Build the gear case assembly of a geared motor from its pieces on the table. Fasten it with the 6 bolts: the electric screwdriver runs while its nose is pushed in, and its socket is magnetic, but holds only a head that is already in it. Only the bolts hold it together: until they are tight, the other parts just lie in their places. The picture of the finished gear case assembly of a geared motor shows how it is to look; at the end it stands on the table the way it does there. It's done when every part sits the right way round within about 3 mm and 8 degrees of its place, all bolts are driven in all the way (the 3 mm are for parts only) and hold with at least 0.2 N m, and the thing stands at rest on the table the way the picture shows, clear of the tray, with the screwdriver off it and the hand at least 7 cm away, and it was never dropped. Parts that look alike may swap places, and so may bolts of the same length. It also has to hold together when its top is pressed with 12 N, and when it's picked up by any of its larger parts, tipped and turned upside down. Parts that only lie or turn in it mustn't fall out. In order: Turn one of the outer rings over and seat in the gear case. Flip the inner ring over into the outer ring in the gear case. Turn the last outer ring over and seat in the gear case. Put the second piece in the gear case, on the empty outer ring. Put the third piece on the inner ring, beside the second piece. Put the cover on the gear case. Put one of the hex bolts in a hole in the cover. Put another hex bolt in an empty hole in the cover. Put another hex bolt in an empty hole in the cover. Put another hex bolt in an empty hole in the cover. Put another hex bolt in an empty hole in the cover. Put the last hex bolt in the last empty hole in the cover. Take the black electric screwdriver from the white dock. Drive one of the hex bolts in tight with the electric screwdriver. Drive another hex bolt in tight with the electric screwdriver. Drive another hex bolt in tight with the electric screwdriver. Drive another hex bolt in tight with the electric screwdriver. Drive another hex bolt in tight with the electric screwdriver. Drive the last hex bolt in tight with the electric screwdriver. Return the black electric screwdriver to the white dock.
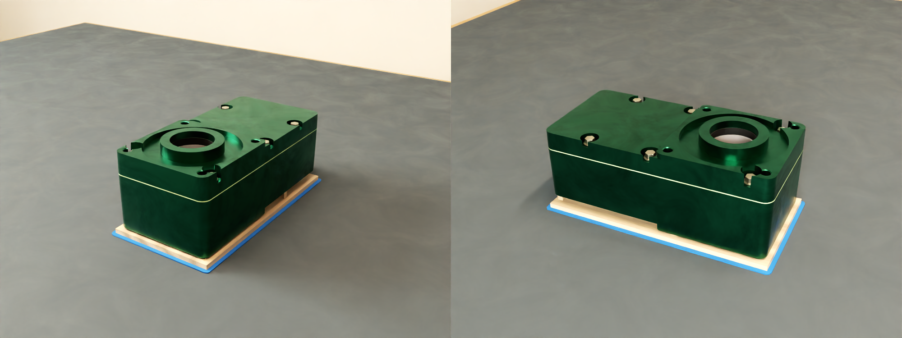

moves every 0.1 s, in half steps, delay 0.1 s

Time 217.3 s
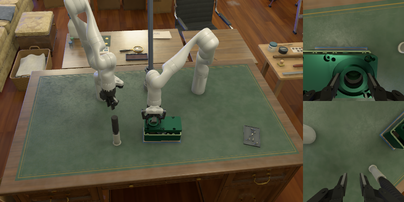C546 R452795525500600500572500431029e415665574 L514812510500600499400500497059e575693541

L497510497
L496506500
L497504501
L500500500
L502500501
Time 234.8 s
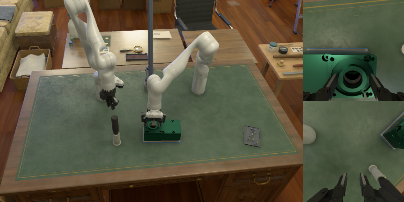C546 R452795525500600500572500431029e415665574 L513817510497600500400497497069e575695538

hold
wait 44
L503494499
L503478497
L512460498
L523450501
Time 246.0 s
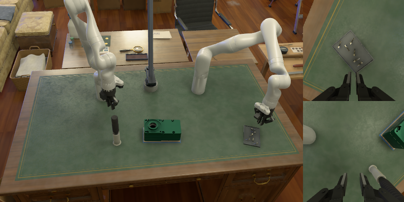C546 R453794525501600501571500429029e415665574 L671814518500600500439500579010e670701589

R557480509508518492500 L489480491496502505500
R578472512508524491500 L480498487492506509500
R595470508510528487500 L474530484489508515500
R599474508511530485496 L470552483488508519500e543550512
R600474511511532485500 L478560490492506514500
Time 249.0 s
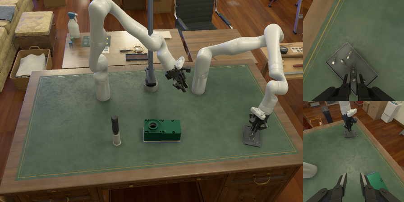C546 R556767537555582483470501405035e445666569 L664826513488599492444500583010e678711590

R500500500
hold
hold
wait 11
L498504499
L491514496
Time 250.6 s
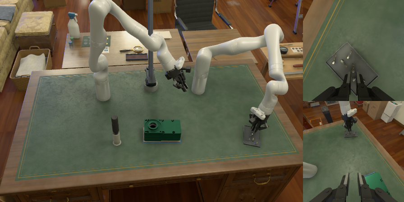C546 R556767537555582483470501405019e445666569 L664826513488599492444500583010e678711590

L483524493
L481528489
L487524490e504514480
L491522492
L496518494
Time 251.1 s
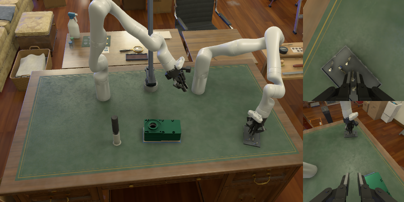C546 R556767537555582483470501405019e445666569 L661832511488599492444500583010e679714585

L499516497
L502514501
hold
hold
hold
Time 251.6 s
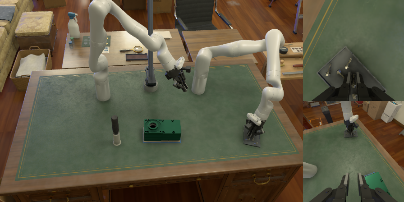C546 R556767537555582483470501405019e445666569 L660835511488599492444500583010e679715584

L500500500500498500490
hold
hold
hold
hold
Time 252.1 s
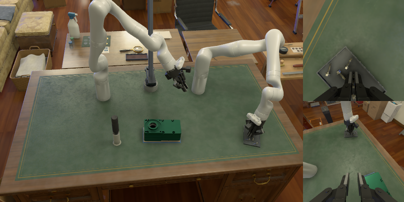C546 R556767537555582483470501405019e445666569 L660835511488599492443500582004e679715584

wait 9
L500492500
L500474500
L501456503
L496446509
L490450513503498499500e482466521
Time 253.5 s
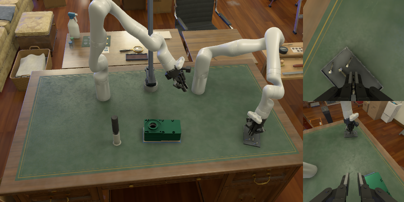C546 R556767537555582483470501405019e445666569 L660829511489599492443501582004e677710587

L488464517505490493500
L485478520508482491500
L476482525510474487500
L470480533513470484500
L466478538515468485500
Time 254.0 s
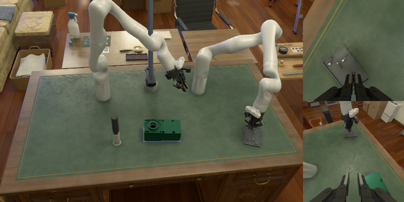C546 R556767537555582483470501405019e445666569 L656821517497600497432500573004e666698585

L465478541517468486500e443456475
L464478543516468487500
L463478541518466488500
L465478541520466489500
L465478540519468491500
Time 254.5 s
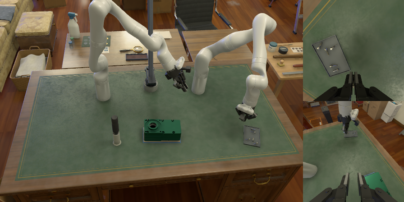C546 R556767537555582483470501405019e445666569 L646815527507599512413500549004e652688578

L467476540519468491500
L465478540520468494500
L461480535522468494500
L461482531522466494500
L460482526521466496500e490512467
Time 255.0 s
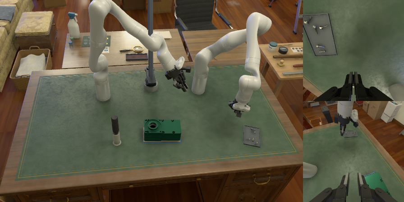C546 R556767537555582483470501405019e445666569 L637809537508595531402501522004e643685572

L461482525522468499500
L457482523523468501500
L457480519522468501500
L456478516522466501500
L455478513523466503500
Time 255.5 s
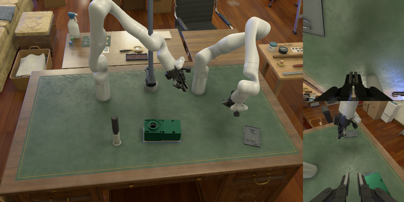C546 R556767537555582483470501405019e445666569 L627805543498588548400501495004e642688566

L456480511522468505500
L455480509521468507500
L454480506521466507500
L452480501520466509500
L451478496519466511500e517522486
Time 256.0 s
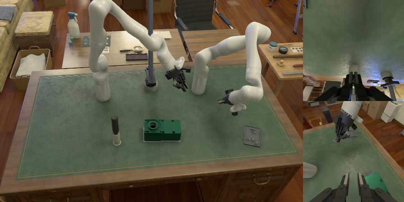C546 R556767537555582483470501405019e445666569 L614798545477576561407501463004e643692559

L451476492519468511500
L450476489519466512500
L449474487518466514500
L449476482518466514500
L448476480516466513500
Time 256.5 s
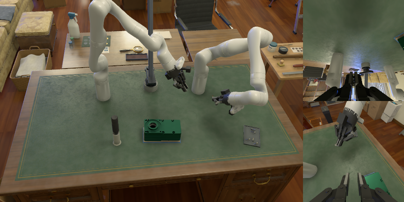C546 R556767537555582483470501405019e445666569 L602793543454564562420501439004e646696557

L448478480515466515500e525516502
L447480481514466517500
L448480480514466519500
L448480480512466518500
L454482480509464519500
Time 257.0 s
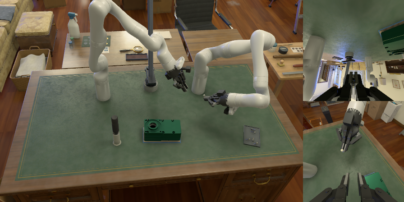C546 R556767537555582483470501405019e445666569 L587786537427546550444501417004e651700557

L458482482509464519500
L465486485509466519500
L467490490506472516500
L463492495502482510500
L454490500500492504500
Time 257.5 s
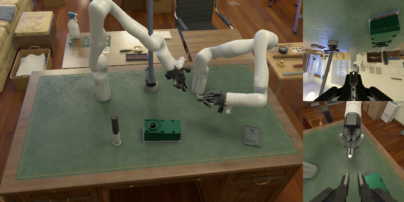C546 R556767537555582483470501405019e445666569 L576783533410530531468501405004e656701562

L446490505e487488499
L447492507
L458496510
L475498507
L489500506
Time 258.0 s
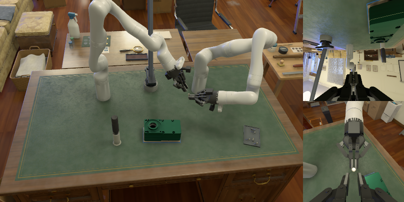C546 R556767537555582483470501405019e445666569 L564781534409529529470501405004e653699561

hold
hold
hold
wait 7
R503504499
R510514498
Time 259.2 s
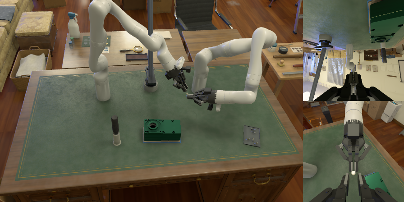C546 R556767537555582483470501405019e445666569 L563781535409529529470500405004e653698561

R517522496
R515524496
R512518498
R507518499
R505514498
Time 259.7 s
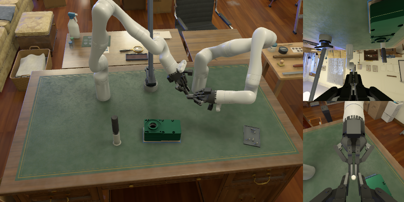C546 R559772536555582483470501405019e450668566 L563781535409529529470500405004e653698561

R503508499
hold
hold
R500500500500500500481
hold
hold
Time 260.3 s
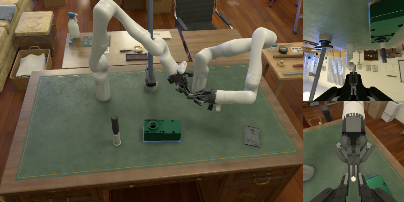C546 R560773536555582483470501405017e450668566 L563781535409529529470500405004e653698561

hold
hold
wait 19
L500500500500500500514
L500500500500500500504
R496496500 L505502498
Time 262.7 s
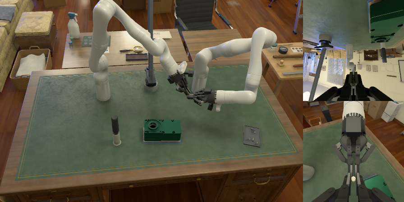C546 R560773536555582483470501405011e450668566 L563781535409529529470500405006e653698561

R485488504 L520504494
R468486504 L537508490
R447504497 L554512486
R429528482 L560516487499500497500
R420544478500500500500 L555518489497498488500
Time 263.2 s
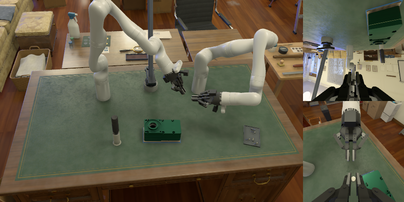C546 R549774535555582483470501405011e443666568 L574783532409530528470500404010e656701562

R416546477 L551520492494498478500
R416546477 L561524494491498470500
R416544477 L575528493490496467500
R416548477 L582530492489496465500e479460539
R418552478 L587532490488496462500
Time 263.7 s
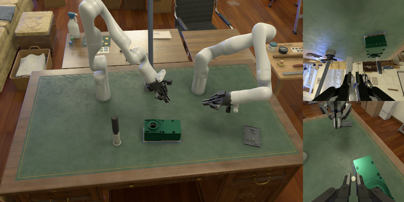C546 R528786529555582482470500405011e431666565 L591790531419554522474500404010e652693569

R420552474 L588534488489494460500
R421552472 L587534490491494461500
R427550473 L587536490491496461500
R439548480 L589538491491496461500
R456550485 L586536492491496461500
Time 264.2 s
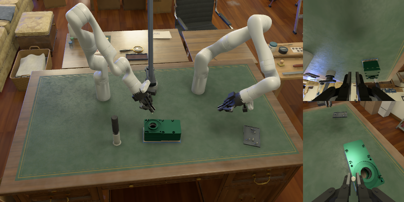C546 R508799522555581483470500405011e419672550 L615799528441580513478500402010e645685575

R472548490 L584534493491496459500e471476516
R486538496 L582536492491496459500
R495524502 L584536493493494460500
L585534491493494460500
L585532489491496459500
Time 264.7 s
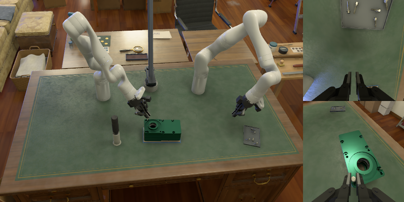C546 R504808521555582483470500405011e419676542 L637808526471596505483500401010e638680577

L587534490493496460500
R501500498 L587534490493496460500
L580528491494496465500
L568524494495496467500
L551520498496496470500
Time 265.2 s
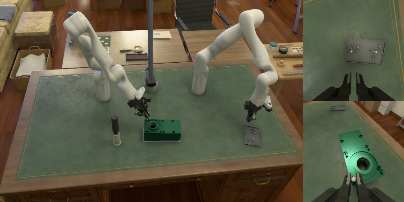C546 R505808521555582483470500405011e420675542 L659816524503600500487500401010e633679573

L534522497496498474500
L529532499
L522544501
L514542504501498498500
L504530502e513514484
